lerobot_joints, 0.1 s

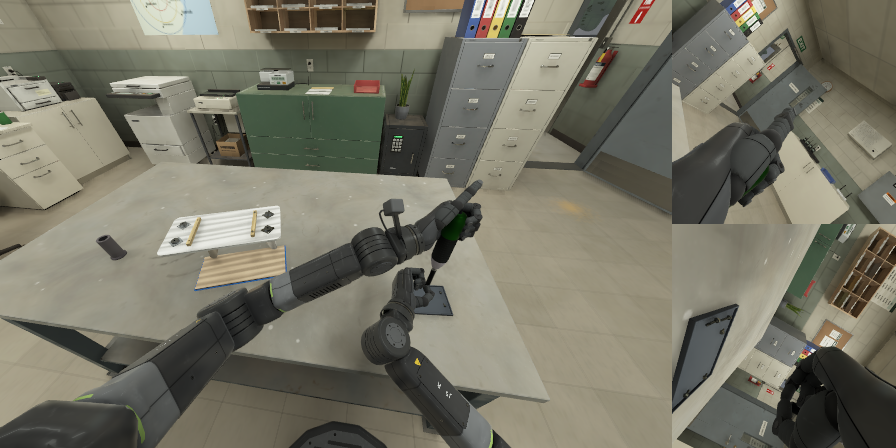R joints 16 13 -48 114 -58 -86 -16, 461 -180 883, 41 -89 -21, 91 42 0, 0, tips 18 42 106, 19 55 107, 6 44 68, -10 41 61, -21 40 55. L joints 53 6 -59 97 36 -17 99, 443 -231 1106, -24 -97 7, -96 23 -13, 0, tips 65 -95 80, 22 -41 77, 5 -39 77, -11 -36 75, -29 -44 76. Torso joints 276. Base. Head 7 38. Camera 105 10 1375, 75 10 -65, 13 -99 -1
{"right_j1.pos": 16.4, "right_j2.pos": 13.1, "right_j3.pos": -48.0, "right_j4.pos": 113.6, "right_j5.pos": -57.8, "right_j6.pos": -85.9, "right_j7.pos": -15.7, "right_grip.pos": 0, "right_thumb_x.pos": 17.8, "right_thumb_y.pos": 41.7, "right_thumb_z.pos": 105.9, "right_index_x.pos": 18.8, "right_index_y.pos": 54.6, "right_index_z.pos": 107.2, "right_middle_x.pos": 6.2, "right_middle_y.pos": 43.6, "right_middle_z.pos": 68.5, "right_ring_x.pos": -9.8, "right_ring_y.pos": 41.5, "right_ring_z.pos": 60.9, "right_little_x.pos": -21.0, "right_little_y.pos": 40.2, "right_little_z.pos": 55.3, "left_j1.pos": 53.2, "left_j2.pos": 6.2, "left_j3.pos": -59.4, "left_j4.pos": 97.2, "left_j5.pos": 36.4, "left_j6.pos": -16.8, "left_j7.pos": 99.0, "left_grip.pos": 0, "left_thumb_x.pos": 65.1, "left_thumb_y.pos": -95.2, "left_thumb_z.pos": 79.7, "left_index_x.pos": 21.6, "left_index_y.pos": -41.5, "left_index_z.pos": 77.3, "left_middle_x.pos": 4.7, "left_middle_y.pos": -39.4, "left_middle_z.pos": 77.0, "left_ring_x.pos": -10.8, "left_ring_y.pos": -35.7, "left_ring_z.pos": 75.4, "left_little_x.pos": -28.6, "left_little_y.pos": -43.9, "left_little_z.pos": 76.0, "t1.pos": 276.5, "forward.pos": 0.0, "left.pos": 0.0, "turn_left.pos": 0.0, "pan.pos": 7.4, "tilt.pos": 37.7}

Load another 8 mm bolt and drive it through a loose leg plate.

{"right_j1.pos": 16.4, "right_j2.pos": 13.1, "right_j3.pos": -48.0, "right_j4.pos": 113.6, "right_j5.pos": -57.9, "right_j6.pos": -85.9, "right_j7.pos": -15.7, "right_grip.pos": 0, "right_thumb_x.pos": 17.8, "right_thumb_y.pos": 42.6, "right_thumb_z.pos": 105.3, "right_index_x.pos": 18.8, "right_index_y.pos": 53.4, "right_index_z.pos": 106.4, "right_middle_x.pos": 5.9, "right_middle_y.pos": 43.9, "right_middle_z.pos": 68.3, "right_ring_x.pos": -9.8, "right_ring_y.pos": 41.4, "right_ring_z.pos": 60.8, "right_little_x.pos": -20.7, "right_little_y.pos": 40.2, "right_little_z.pos": 55.5, "left_j1.pos": 50.5, "left_j2.pos": 4.3, "left_j3.pos": -56.7, "left_j4.pos": 98.1, "left_j5.pos": 32.5, "left_j6.pos": -19.8, "left_j7.pos": 99.0, "left_grip.pos": 1, "left_thumb_x.pos": 64.0, "left_thumb_y.pos": -95.7, "left_thumb_z.pos": 79.8, "left_index_x.pos": 21.6, "left_index_y.pos": -41.8, "left_index_z.pos": 72.6, "left_middle_x.pos": 4.7, "left_middle_y.pos": -40.6, "left_middle_z.pos": 71.3, "left_ring_x.pos": -11.0, "left_ring_y.pos": -36.5, "left_ring_z.pos": 71.1, "left_little_x.pos": -28.6, "left_little_y.pos": -43.3, "left_little_z.pos": 74.1, "t1.pos": 276.6, "forward.pos": 0.0, "left.pos": 0.0, "turn_left.pos": 0.0, "pan.pos": 7.4, "tilt.pos": 37.7}
